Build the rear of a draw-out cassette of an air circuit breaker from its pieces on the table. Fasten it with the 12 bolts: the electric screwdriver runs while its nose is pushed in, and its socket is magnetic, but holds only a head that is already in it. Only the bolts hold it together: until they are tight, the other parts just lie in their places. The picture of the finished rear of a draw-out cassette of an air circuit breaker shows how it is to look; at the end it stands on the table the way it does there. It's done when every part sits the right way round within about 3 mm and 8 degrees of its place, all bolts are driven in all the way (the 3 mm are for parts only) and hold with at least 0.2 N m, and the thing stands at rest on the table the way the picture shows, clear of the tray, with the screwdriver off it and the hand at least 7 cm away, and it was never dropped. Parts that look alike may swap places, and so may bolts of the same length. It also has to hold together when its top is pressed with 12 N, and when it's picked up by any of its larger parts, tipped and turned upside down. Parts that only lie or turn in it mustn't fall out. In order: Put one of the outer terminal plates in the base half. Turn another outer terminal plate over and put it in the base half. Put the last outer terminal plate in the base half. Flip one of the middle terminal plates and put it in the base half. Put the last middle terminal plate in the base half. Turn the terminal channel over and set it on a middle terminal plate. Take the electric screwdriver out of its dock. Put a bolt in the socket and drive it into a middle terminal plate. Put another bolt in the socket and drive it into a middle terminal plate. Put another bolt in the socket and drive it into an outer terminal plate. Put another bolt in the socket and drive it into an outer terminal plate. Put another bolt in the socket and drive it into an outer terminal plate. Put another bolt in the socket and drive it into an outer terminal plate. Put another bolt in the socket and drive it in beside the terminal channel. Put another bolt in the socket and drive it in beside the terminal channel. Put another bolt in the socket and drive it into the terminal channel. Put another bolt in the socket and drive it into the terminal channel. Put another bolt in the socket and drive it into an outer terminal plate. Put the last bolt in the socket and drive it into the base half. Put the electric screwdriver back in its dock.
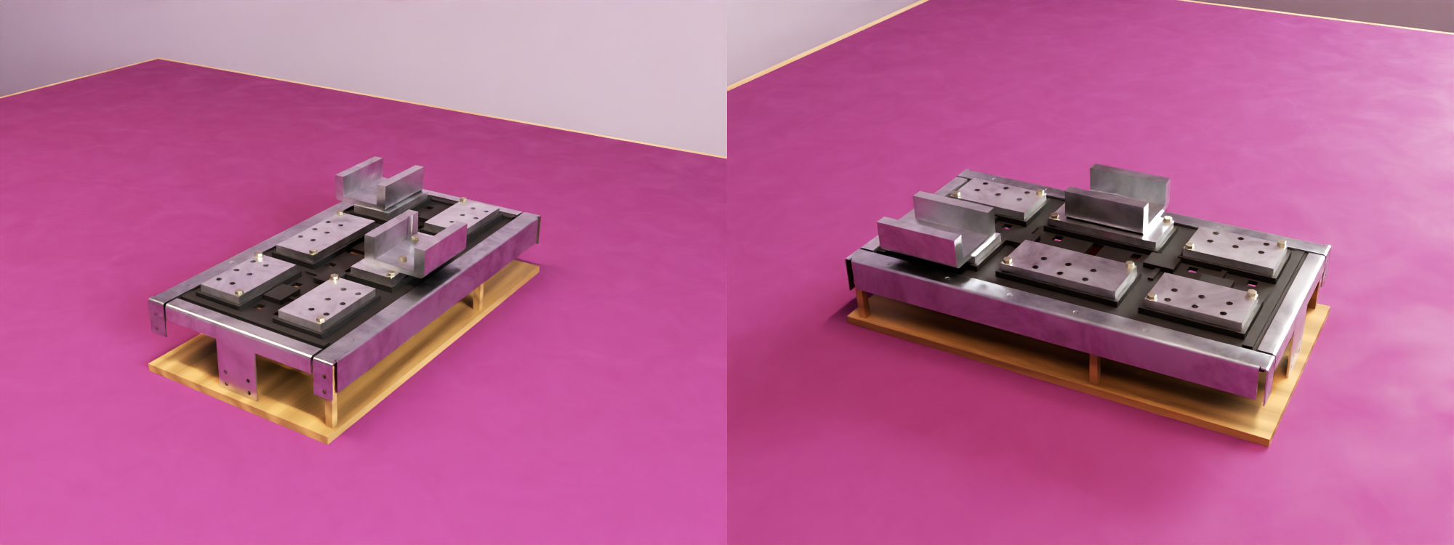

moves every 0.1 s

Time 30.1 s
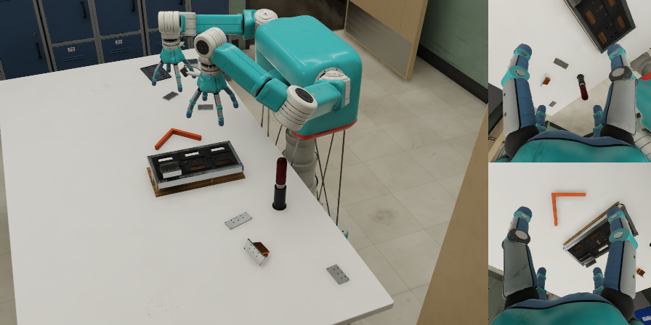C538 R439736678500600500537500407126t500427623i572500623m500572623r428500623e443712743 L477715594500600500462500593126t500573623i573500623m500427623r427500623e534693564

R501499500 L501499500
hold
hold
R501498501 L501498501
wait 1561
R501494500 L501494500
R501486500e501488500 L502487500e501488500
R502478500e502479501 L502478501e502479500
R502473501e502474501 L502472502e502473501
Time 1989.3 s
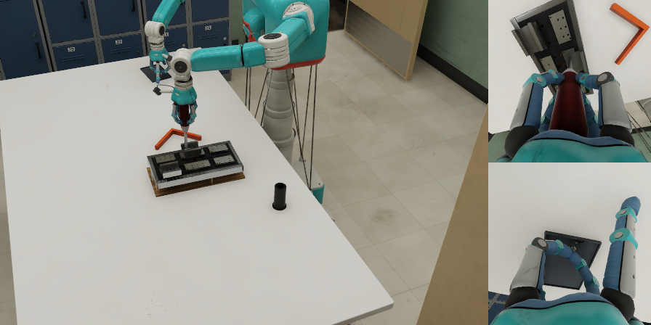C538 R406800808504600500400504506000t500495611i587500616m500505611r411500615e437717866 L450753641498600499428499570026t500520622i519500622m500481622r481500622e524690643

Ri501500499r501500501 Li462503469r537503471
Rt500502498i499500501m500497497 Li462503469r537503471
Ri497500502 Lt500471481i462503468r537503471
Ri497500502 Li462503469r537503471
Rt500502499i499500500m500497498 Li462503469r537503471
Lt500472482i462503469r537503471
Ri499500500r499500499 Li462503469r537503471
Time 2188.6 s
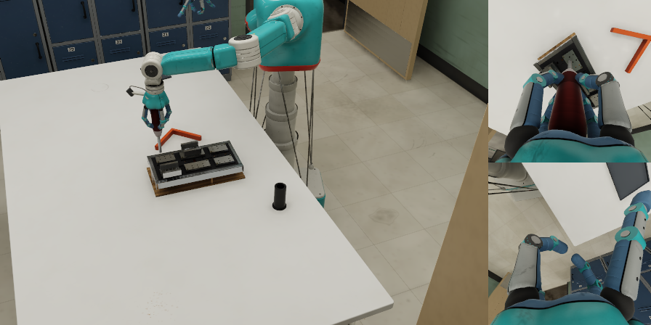C538 R447744847500600500438500579013t500487611i594500610m500513611r408500612e483687911 L428753635498600499447500585026t500520622i519500622m500481622r482500622e502690640

L513493541t501472482i460498464m505539466r532497477
L514493544t501472482i460498464m505539467r532497477
L514491544t501472482i460498464m505539467r532497477
L514491544t501472482i460498464m505539466r532497477
L514492544t501472482i460498464m505539466r532497477
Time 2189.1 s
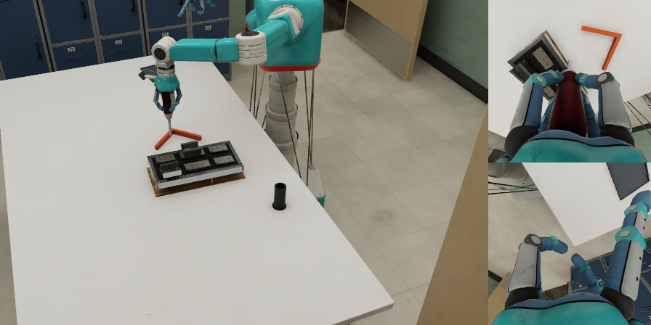C538 R447744847500600500438500579013t500487611i594500610m500513611r408500612e483687911 L436750659497600499447500585026t500520622i519500622m500481622r482500622e506686639

L515493545t501472482i459498464m505539466r532497477
L515491546t501472482i459498464m505539466r532497477
L515489547t501472482i460498464m505539466r532497477
L515489547t501472482i460498465m505539466r532497477
L515491546t501472482i460498465m505539466r532497477
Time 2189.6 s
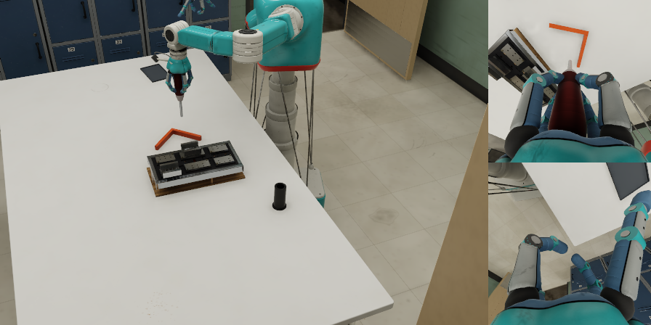C538 R447744847500600500438500579013t500487611i594500610m500513611r408500612e483687911 L443747684497600499447499585026t500520622i519500622m500481622r482500622e502685640

L513492545t501472482i460498464m505539466r532497477
L512492542t501472482i460498464m505539466r532497477
L511492537t501472482i460498464m505539466r532497477
L509494529t501472482i460498464m505539466r532497477e484497510
L507495520t501472482i460498464m505539466r532497477
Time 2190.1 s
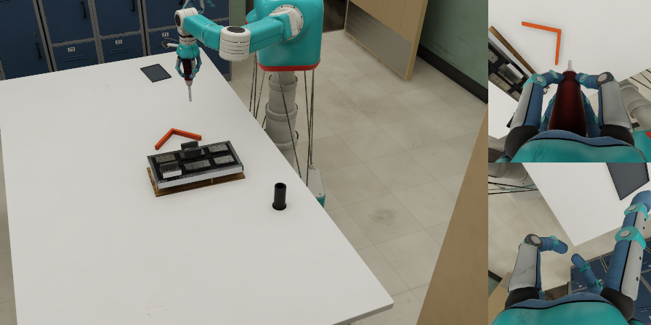C538 R447744847500600500438500579013t500487611i594500610m500513611r408500612e483687911 L450744705498600499447499585026t500520622i519500622m500481622r482500622e492685646

L505496511t501472482i460498464m505539466r532497477
Lt501472482i460498464m505539466r532497477
L501497501t501472482i460498464m505539466r532497477
Lt501472482i460498464m505539466r532497477
Lt501472482i460498464m505539466r532497477
Lt501472482i460498464m505539466r532497477
Lt501472482i460498464m505539466r532497477
Lt501472482i460498464m505539466r532497477
